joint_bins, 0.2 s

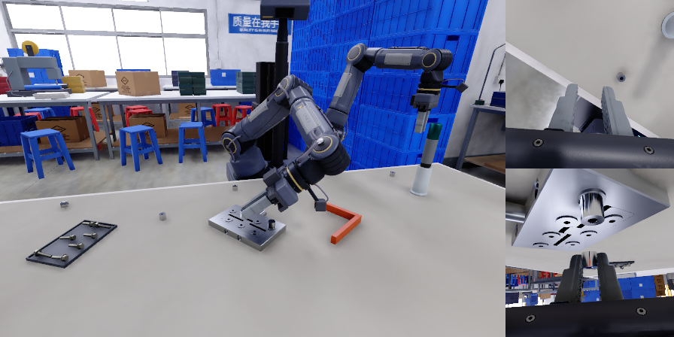R joints -37 66 -55 62 -21 86 -70, 557 -269 58, -19 -76 -62, 97 -25 0, 15. L joints -24 -7 -37 93 -23 87 17, 332 401 172, 1 0 -100, 50 -86 1, 25. Torso joints 310. Base. Camera 1078 -380 369, -91 21 -36, 23 97 0

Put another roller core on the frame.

129 129 128 131 128 124 130 21 128 128 128 128 128 128 128 59 128 128 128 128
